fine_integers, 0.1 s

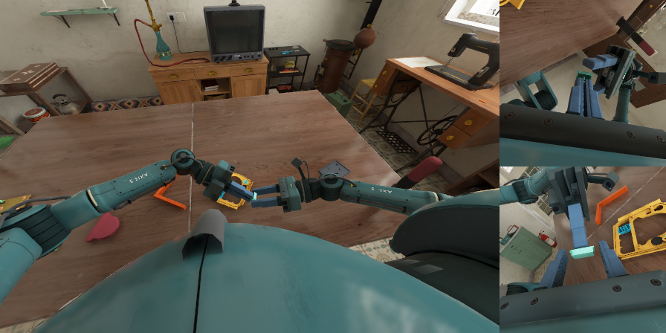R 337 -80 127, 16 96 -24, 85 -26 -45, 50. L 345 -58 131, -45 -80 -40, 26 -54 80, 2. Base. Camera 104 -15 568, 62 -12 -77, -20 -98 0
33746,-8040,12727,-17053,-8428,-8793,4977,34511,-5762,13084,20401,-16,-6639,194,0,0,0

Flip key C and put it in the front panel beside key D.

33411,-9707,13125,-17052,-8422,-8808,4977,34525,-5773,13105,20407,-16,-6625,0,-19,-5,0
